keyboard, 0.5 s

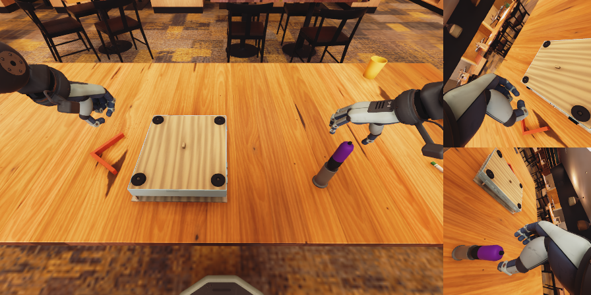R 310 344 328, 11 97 21, -85 -2 53, 60, tips 13 2 104, 18 75 105, 3 75 105, -11 75 102. L -269 307 341, 0 100 0, -26 0 -96, 4, tips 14 -28 90, 15 -52 92, 6 -37 62, -8 -34 55. Base. Head 0 50. Camera 557, 0 77 64, 100 0 0

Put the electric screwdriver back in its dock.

R> a1 r14 x1 L> x1
